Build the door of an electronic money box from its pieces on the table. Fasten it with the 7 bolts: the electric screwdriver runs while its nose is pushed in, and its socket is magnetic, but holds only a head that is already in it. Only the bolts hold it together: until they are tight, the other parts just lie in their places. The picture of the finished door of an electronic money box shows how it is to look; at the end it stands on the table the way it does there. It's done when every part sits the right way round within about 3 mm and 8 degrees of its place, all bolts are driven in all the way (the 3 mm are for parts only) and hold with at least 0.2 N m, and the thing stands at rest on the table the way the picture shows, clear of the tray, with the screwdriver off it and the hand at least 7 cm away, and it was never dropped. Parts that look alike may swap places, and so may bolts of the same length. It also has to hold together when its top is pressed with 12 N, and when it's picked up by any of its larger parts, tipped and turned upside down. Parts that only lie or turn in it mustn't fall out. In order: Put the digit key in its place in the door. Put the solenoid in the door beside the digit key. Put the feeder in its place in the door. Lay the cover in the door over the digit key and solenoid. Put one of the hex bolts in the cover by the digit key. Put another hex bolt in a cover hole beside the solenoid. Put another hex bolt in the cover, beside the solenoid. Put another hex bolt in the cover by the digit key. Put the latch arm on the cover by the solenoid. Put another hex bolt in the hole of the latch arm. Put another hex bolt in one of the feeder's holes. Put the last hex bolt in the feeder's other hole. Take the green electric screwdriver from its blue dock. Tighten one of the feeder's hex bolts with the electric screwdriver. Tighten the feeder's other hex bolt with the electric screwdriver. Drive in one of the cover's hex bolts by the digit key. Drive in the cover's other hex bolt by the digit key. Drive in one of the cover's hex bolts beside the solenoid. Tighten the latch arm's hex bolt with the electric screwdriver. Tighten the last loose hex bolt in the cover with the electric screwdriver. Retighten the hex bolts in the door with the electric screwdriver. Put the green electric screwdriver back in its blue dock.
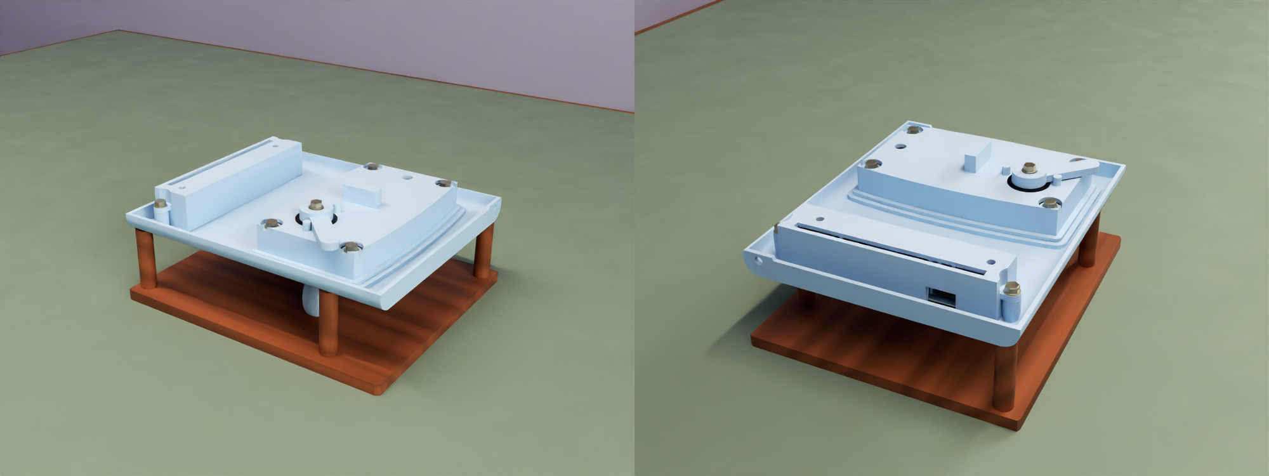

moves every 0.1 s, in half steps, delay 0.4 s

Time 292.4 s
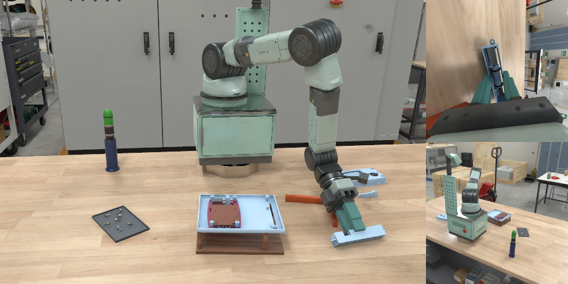C521 R592637457523554419515416448028e564525496

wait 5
R500500500500500500515
hold
R500498498500500500505
R500504502
R500502500500500500497
R500498500
hold
hold
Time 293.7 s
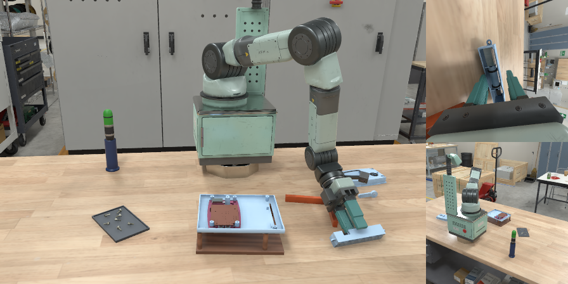C521 R592636457523554419515416448038e564524496

R500498500
hold
hold
hold
hold
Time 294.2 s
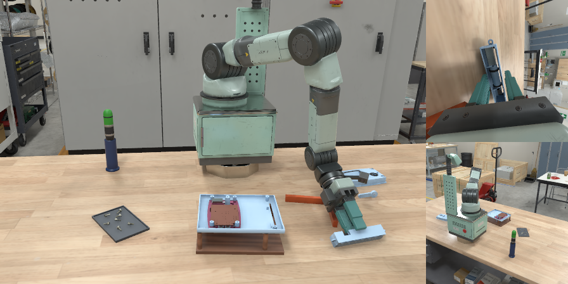C521 R592636457523554419515416448035e564524496

hold
hold
hold
hold
hold
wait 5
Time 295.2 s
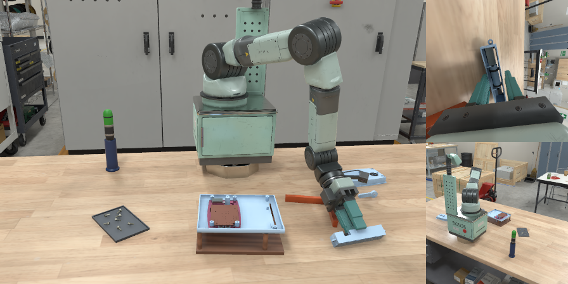C521 R592636457523554419515416448035e564524496

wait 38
R500502502
R500502504
R499500508
R499498510
R497496510
R495494511
R495488513502504500500
R494484515502508500500
R495482511504514502500
